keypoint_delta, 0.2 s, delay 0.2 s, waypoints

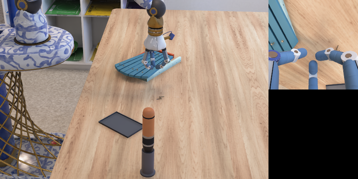R 81 808 1659, -1 100 1, 16 1 -99, 17, tips 0 -22 140, 12 7 136, -12 7 136. Base. Camera 903, 0 48 88, 100 0 0

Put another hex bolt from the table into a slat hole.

R517530435504500481498499515t500511483i492496487m508495487 B500500500
